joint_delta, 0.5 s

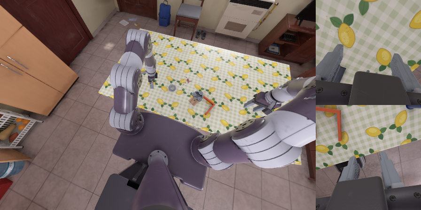R joints 35 15 31 89 0 44 -28, 389 -418 294, 1 -1 -100, -13 -99 1, 42. L joints 8 46 26 87 -1 21 -77, 461 245 109, 0 1 -100, -94 -34 0, 90. Torso joints 784. Base. Camera -4 19 874, 35 13 -93, 35 -94 0

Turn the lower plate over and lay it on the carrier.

R500500500500501501499499 L367605466385520539248500
